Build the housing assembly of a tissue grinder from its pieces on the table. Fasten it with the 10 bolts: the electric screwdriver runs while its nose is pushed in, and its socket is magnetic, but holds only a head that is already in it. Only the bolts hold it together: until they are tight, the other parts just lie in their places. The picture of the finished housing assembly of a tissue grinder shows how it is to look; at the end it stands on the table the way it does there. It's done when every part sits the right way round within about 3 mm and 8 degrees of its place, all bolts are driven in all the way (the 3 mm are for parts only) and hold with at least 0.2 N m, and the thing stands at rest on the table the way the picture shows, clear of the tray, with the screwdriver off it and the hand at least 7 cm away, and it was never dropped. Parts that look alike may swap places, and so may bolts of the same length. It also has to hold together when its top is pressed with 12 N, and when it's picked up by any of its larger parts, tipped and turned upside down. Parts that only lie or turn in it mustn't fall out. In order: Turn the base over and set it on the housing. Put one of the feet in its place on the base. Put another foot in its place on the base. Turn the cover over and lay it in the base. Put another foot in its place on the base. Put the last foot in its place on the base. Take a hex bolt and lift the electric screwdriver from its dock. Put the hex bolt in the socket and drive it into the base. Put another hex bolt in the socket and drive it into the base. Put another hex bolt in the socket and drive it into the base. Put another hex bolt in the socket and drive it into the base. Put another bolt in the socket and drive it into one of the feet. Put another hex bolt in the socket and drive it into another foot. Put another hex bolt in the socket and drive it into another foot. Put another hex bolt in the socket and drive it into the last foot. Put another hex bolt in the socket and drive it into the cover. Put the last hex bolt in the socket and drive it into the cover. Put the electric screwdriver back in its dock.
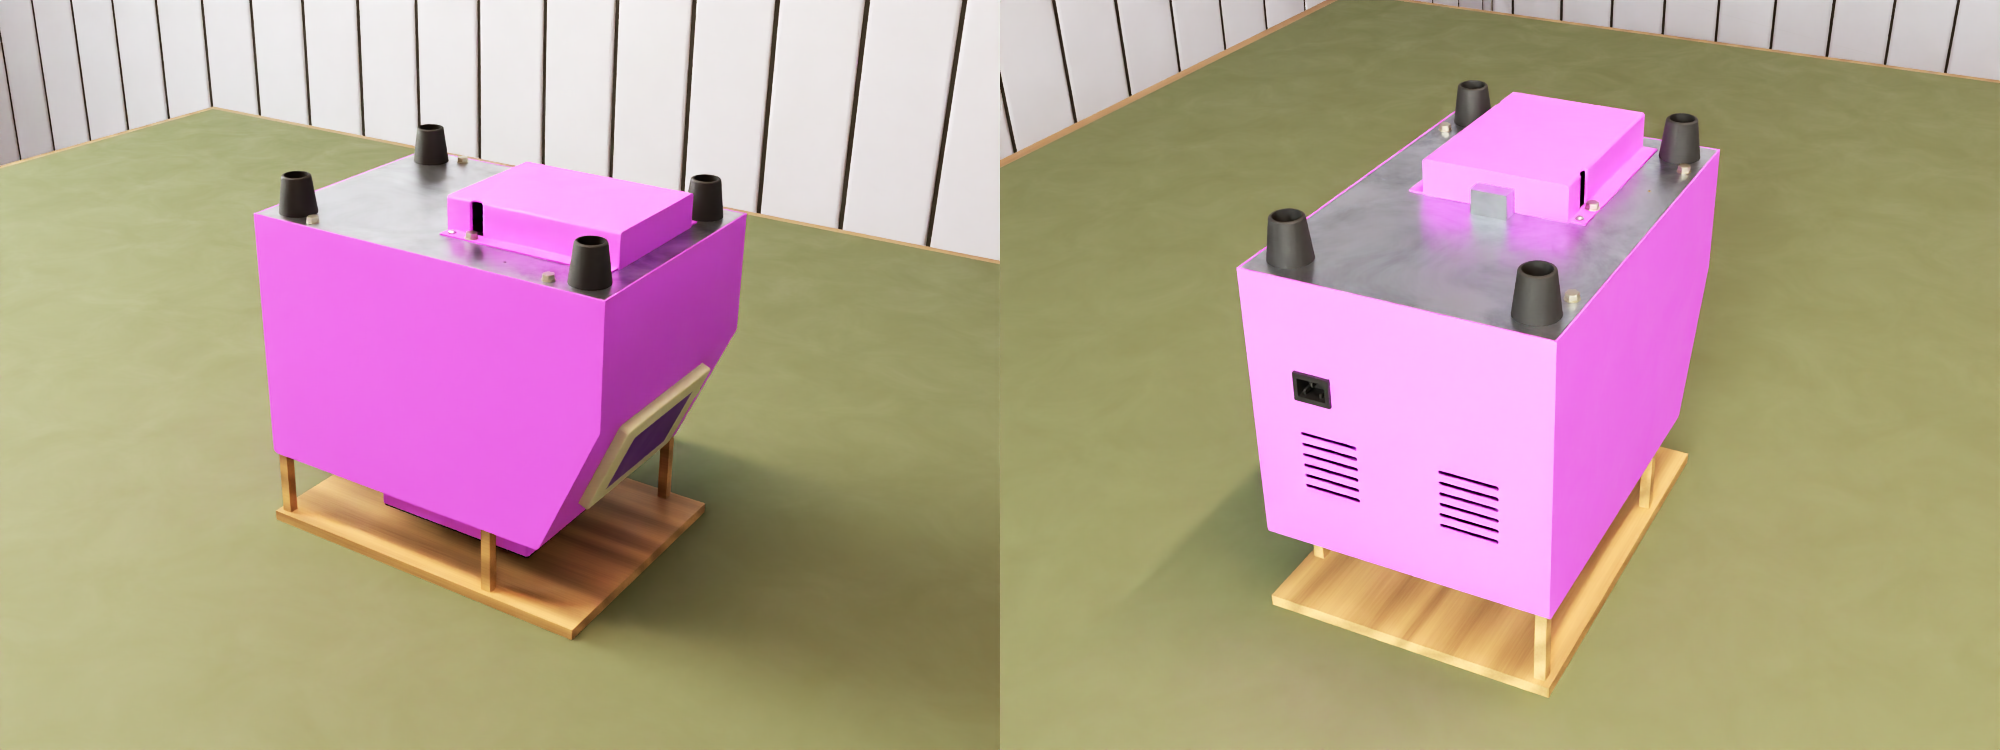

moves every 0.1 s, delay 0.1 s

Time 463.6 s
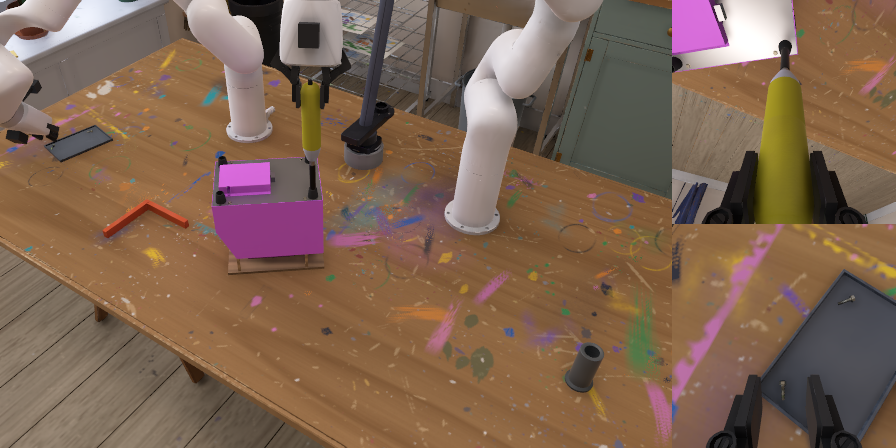C542 R313719584509577563599500485030e386616594 L488632480498596472600501494033e593592514

hold
R500501500
hold
hold
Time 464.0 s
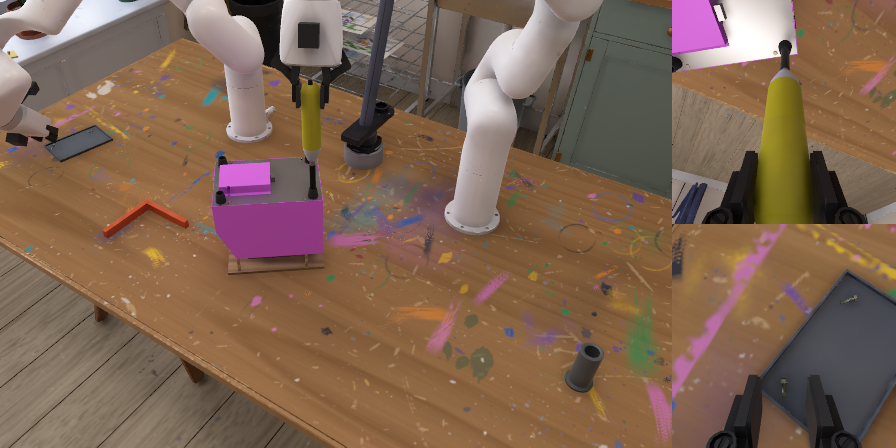C542 R313720584510576564599499486030e385618592 L488632480498596472600501494033e593592514

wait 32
R500500500500500500482
R500501501
R501503503 L500500500
R502506506 L500502500
